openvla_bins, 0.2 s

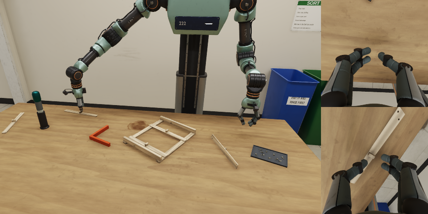R -504 0 1296, -7 81 58, -35 -56 75, 31, tips 0 -25 145, 12 23 147, -12 24 147. L 460 82 1087, 0 90 44, -99 -5 12, 16, tips 0 17 146, 12 -16 146, -12 -16 146. Base. Camera 605, 1 -90 -43

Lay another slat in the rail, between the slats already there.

127 130 128 108 98 103 34 128 134 126 128 124 126 128 124 126 128 128 128 128 128 128 33 128 128 128 128 128 128 128 128 128 128 128 128
